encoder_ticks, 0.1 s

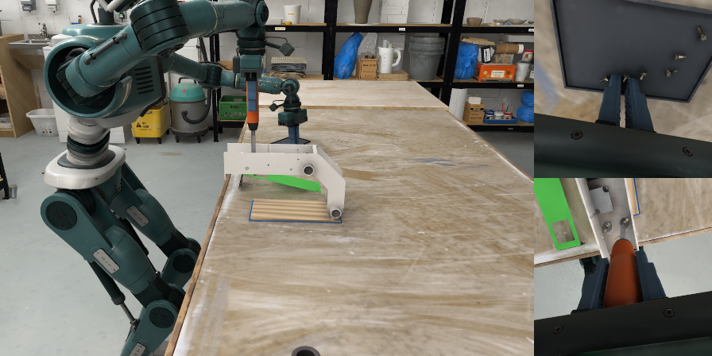R joints 120 38 -103 106 -65 90 66, 414 -137 296, 0 0 -100, -1 -100 0, 29. L joints 51 52 -53 67 -108 80 143, 533 417 16, 9 -9 -99, 71 70 0, 7. Torso joints 356. Base. Camera 487 -1218 560, -3 92 -39, 100 4 0
3416,2477,881,3256,1303,3067,2802,29,2631,2639,1447,2815,815,2956,3674,7,356,0,0,2048

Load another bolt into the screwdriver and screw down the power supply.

3417,2475,881,3258,1300,3066,2807,0,2631,2638,1447,2814,815,2955,3673,9,356,0,0,2048
